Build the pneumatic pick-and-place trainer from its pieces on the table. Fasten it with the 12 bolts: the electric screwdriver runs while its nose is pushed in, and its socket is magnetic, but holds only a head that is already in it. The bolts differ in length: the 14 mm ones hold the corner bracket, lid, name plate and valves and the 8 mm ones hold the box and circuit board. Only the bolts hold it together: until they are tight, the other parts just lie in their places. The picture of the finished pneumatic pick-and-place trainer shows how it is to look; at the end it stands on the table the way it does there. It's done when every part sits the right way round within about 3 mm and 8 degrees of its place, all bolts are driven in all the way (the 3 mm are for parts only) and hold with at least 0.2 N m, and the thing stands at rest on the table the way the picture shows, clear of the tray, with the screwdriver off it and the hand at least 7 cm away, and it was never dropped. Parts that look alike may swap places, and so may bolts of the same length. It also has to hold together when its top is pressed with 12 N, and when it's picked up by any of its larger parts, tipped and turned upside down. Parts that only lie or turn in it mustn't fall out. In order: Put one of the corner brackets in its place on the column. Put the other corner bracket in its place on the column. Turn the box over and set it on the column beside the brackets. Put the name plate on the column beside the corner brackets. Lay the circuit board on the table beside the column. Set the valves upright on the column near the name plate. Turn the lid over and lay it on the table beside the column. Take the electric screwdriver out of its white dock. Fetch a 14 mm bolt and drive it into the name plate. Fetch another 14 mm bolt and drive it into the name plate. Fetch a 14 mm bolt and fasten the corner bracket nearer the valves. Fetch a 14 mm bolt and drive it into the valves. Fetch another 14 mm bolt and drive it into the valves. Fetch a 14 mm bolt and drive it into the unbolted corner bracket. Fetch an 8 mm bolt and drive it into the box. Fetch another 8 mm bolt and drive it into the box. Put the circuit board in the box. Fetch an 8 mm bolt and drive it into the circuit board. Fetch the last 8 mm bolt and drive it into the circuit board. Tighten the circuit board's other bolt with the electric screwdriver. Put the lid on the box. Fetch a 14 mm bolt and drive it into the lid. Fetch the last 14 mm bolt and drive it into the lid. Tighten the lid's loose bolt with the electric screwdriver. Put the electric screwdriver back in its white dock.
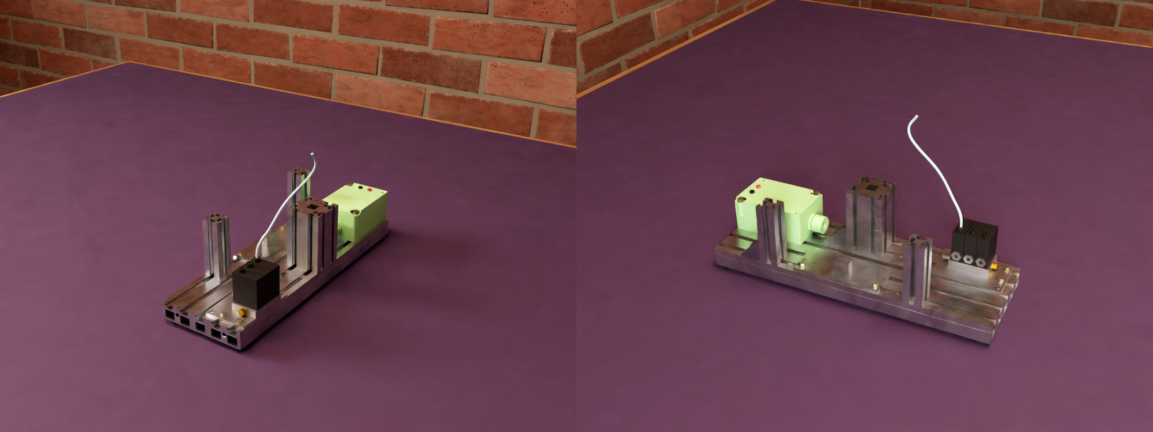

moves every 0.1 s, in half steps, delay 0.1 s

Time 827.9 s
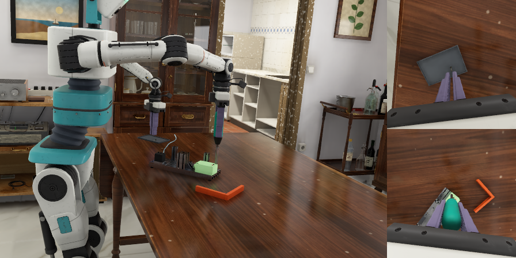C512 R530590638500600501507501400037e484509579 L456625769500600499567500426008e392518767

hold
hold
hold
hold
hold
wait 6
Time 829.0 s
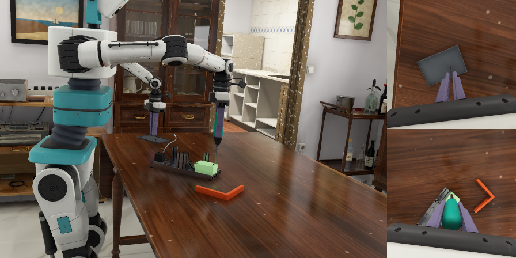C512 R530590638500600501507501400037e484509579 L456624770500600499567500426008e392518767

hold
hold
hold
hold
hold
hold
